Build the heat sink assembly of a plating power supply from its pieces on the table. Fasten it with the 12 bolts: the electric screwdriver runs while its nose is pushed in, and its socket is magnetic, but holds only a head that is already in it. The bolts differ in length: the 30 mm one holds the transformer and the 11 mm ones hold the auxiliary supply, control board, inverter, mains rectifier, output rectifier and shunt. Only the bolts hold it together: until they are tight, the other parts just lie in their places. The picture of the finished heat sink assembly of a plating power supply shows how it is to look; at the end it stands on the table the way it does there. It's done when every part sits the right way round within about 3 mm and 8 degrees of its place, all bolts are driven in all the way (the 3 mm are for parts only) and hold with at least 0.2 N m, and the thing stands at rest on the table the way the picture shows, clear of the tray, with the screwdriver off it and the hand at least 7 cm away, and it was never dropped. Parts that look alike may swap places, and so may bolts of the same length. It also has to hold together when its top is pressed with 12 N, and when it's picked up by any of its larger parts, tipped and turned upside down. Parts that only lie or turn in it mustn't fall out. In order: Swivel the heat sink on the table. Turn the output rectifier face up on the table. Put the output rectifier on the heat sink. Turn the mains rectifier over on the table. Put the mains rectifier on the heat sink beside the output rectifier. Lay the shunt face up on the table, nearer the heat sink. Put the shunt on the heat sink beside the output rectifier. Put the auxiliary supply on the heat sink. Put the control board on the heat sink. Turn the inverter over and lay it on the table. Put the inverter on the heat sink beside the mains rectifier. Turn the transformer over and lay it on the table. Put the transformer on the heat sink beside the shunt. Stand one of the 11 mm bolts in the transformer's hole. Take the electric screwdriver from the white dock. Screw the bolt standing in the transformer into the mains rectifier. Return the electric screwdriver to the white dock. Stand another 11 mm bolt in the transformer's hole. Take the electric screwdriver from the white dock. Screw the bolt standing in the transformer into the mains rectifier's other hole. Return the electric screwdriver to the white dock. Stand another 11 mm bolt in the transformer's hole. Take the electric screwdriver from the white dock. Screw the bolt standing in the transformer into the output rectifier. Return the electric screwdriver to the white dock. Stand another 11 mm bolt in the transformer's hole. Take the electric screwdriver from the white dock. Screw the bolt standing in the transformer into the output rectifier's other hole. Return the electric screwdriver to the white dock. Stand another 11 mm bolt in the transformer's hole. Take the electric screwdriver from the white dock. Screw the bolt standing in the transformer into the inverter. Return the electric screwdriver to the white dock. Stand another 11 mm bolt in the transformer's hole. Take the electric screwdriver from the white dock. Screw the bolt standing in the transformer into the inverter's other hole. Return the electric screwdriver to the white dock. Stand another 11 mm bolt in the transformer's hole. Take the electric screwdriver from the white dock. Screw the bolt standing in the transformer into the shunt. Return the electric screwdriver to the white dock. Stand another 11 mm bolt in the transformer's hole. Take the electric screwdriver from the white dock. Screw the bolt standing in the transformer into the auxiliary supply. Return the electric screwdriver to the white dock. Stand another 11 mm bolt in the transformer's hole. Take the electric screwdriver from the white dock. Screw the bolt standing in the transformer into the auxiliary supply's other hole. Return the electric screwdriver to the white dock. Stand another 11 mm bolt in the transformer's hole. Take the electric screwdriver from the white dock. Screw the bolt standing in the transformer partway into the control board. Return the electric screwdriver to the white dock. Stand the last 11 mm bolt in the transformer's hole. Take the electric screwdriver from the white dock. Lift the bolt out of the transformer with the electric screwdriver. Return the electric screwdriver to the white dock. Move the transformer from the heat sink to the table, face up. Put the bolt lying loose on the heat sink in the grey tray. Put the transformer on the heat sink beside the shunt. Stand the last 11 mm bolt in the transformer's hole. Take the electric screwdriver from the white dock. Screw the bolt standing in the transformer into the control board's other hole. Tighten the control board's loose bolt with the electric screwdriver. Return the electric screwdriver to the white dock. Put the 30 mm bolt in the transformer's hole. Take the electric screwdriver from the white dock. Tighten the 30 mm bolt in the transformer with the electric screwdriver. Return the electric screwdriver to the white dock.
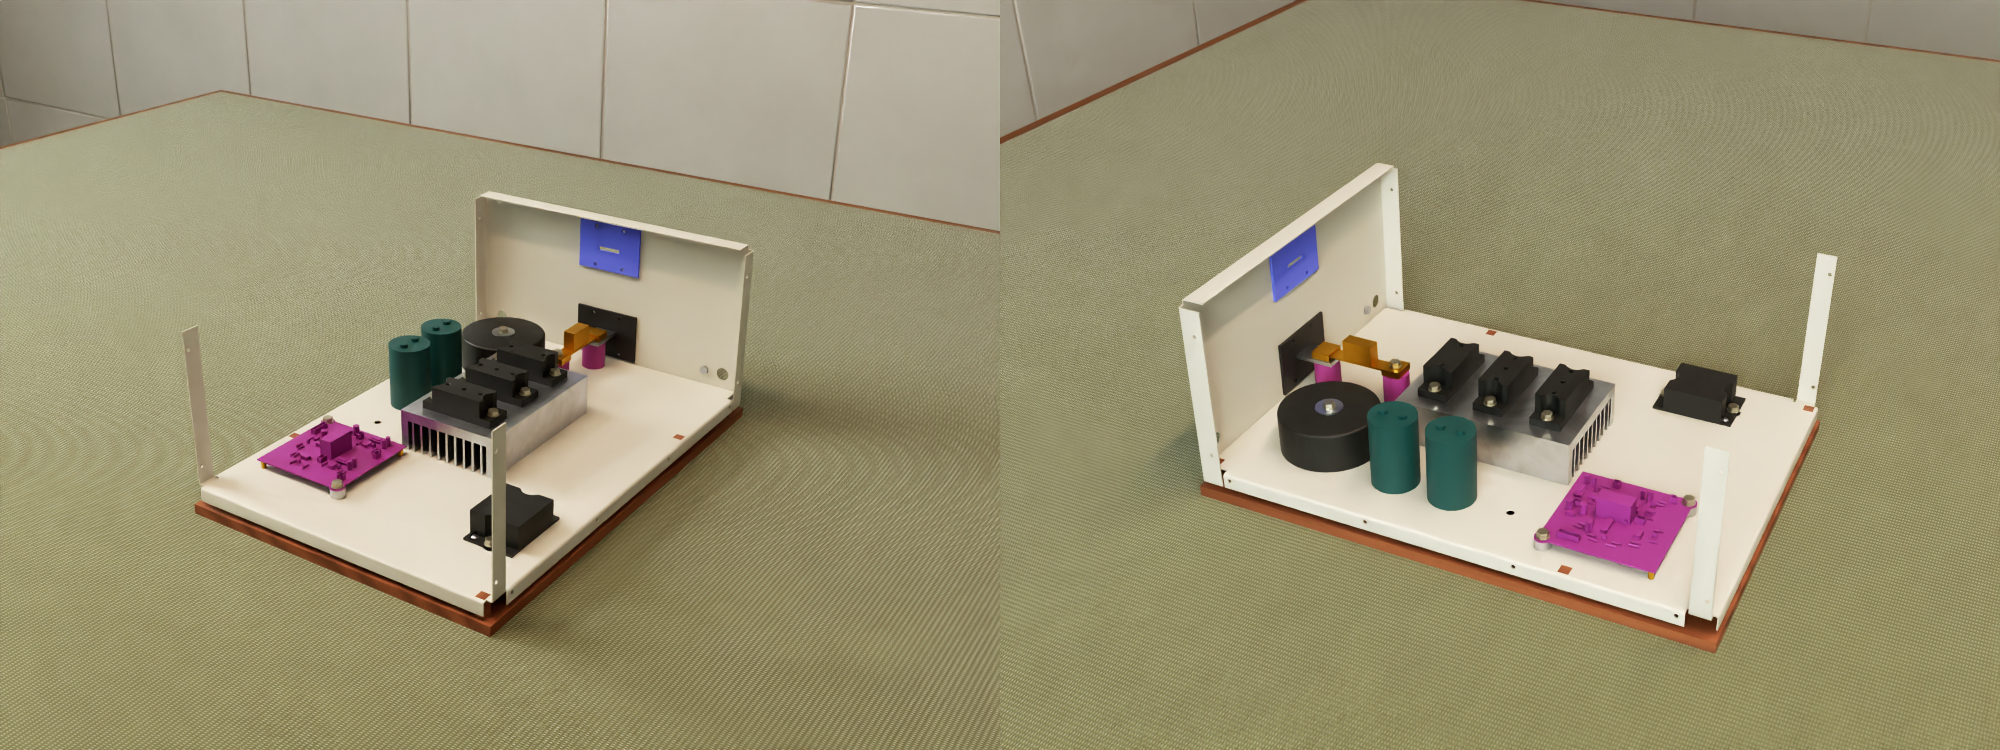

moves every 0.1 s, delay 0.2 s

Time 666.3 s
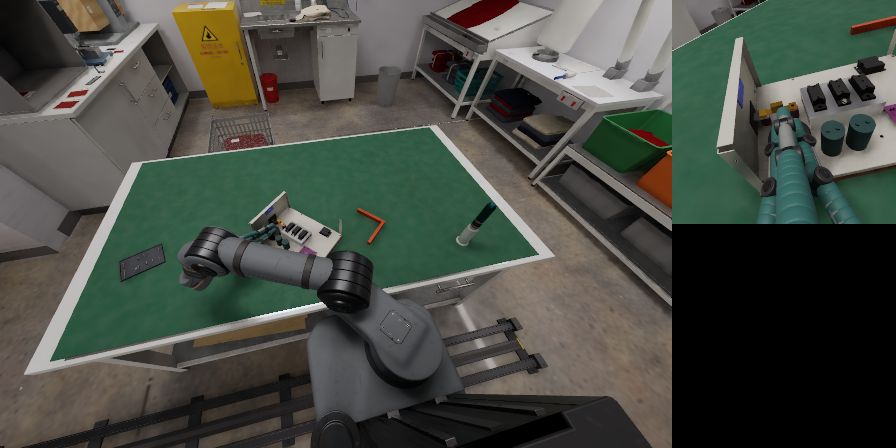C553 R439676380550533580582453468008e437605313

hold
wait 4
R500501500
hold
R500502500
